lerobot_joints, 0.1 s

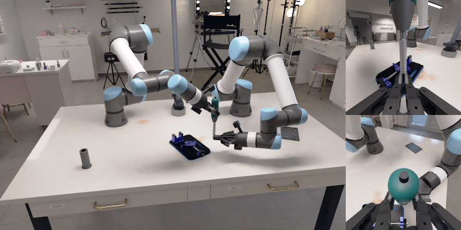R joints 23 22 91 110 42 -94, 502 106 241, -32 68 -66, 90 43 0, 35. L joints -5 38 97 58 37 11, 508 134 93, -50 -86 -13, -86 50 0, 3. Camera 1625 -211 785, -89 9 -44, 12 99 -3
{"right_j1.pos": 22.7, "right_j2.pos": 21.9, "right_j3.pos": 91.0, "right_j4.pos": 109.9, "right_j5.pos": 41.5, "right_j6.pos": -93.7, "right_grip.pos": 41, "left_j1.pos": -5.5, "left_j2.pos": 37.6, "left_j3.pos": 97.4, "left_j4.pos": 57.9, "left_j5.pos": 36.6, "left_j6.pos": 10.7, "left_grip.pos": 3}

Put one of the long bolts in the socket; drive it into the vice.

{"right_j1.pos": 22.8, "right_j2.pos": 21.9, "right_j3.pos": 90.8, "right_j4.pos": 109.6, "right_j5.pos": 41.9, "right_j6.pos": -93.6, "right_grip.pos": 29, "left_j1.pos": -5.6, "left_j2.pos": 37.8, "left_j3.pos": 97.3, "left_j4.pos": 57.4, "left_j5.pos": 36.6, "left_j6.pos": 10.2, "left_grip.pos": 0}
